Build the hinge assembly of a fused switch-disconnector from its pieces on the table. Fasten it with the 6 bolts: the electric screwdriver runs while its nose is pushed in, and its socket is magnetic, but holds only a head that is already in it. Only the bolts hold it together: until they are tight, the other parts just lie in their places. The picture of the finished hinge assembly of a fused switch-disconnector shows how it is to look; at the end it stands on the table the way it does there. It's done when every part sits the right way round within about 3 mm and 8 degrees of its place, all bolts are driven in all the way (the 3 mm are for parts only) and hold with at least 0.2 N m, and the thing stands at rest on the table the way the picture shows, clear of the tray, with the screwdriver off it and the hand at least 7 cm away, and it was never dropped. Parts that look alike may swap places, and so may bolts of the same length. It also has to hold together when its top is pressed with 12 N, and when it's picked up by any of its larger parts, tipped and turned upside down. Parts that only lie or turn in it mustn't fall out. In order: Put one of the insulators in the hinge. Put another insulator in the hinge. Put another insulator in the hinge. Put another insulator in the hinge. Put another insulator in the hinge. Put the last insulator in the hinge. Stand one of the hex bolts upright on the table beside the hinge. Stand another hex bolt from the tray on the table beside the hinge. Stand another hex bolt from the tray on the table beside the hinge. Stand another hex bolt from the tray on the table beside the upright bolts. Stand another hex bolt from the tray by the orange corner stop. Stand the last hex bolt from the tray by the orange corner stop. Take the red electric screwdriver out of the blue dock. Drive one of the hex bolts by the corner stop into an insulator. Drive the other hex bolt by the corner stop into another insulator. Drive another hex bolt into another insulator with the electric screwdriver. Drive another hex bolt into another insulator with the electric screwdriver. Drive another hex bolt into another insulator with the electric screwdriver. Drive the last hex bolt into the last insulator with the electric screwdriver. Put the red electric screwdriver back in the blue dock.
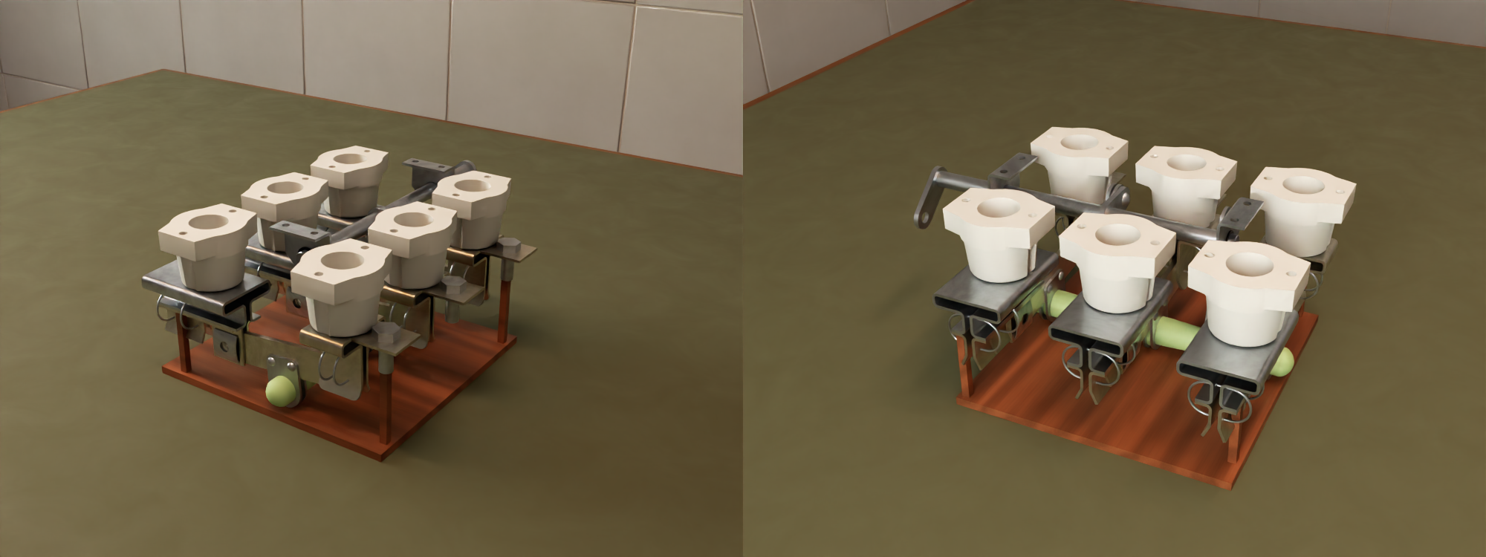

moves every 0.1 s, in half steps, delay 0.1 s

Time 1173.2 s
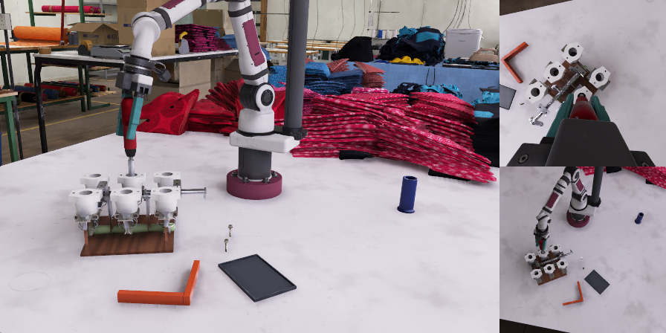C517 R431566513481597483429498570035

hold
hold
R501506498
hold
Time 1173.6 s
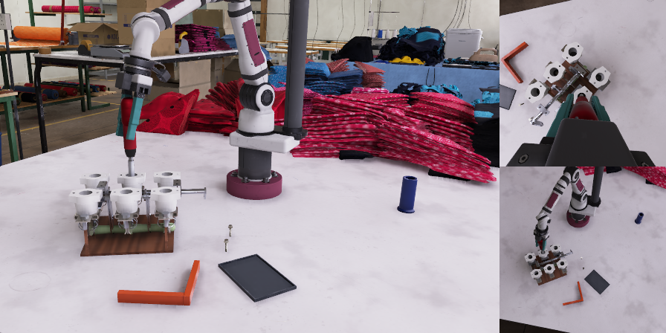C517 R431566513481597483429499570035

hold
hold
hold
R500506500
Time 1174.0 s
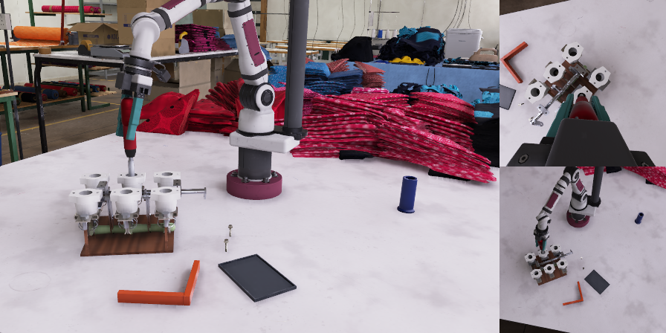C517 R431566512481597483429498570035

hold
hold
R501506498
hold
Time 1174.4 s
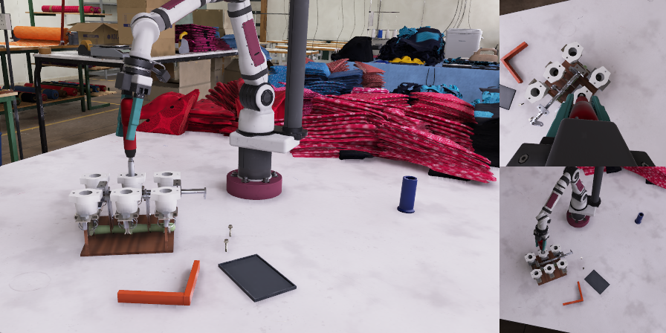C517 R431566513481597483429499570035

R500506500
R500506500
hold
hold
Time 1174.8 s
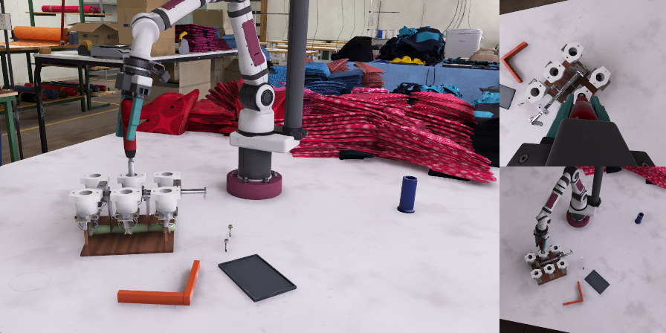C517 R431566513481597483428499569035

hold
hold
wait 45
R501496498
R501474498
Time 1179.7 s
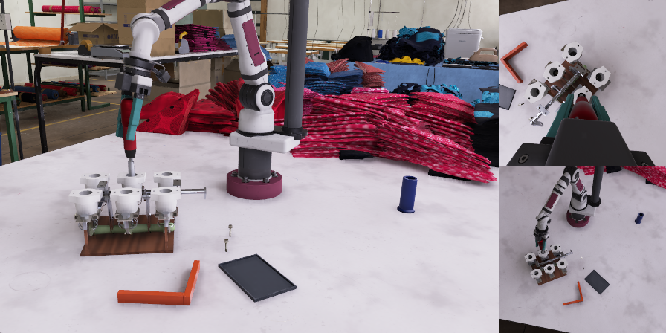C517 R431566513481597483429499570035

R501450498
R501426498
R511422486499504497500
R530440457497512489500
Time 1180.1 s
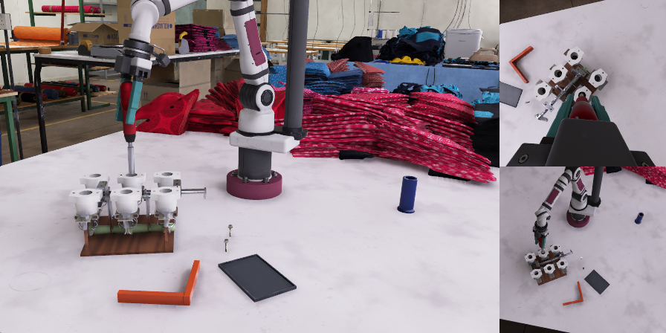C517 R432552511482597482430500571035

R551462433498520485500
R570482425500522481500
R584496433502522480500
R592510447506522482500
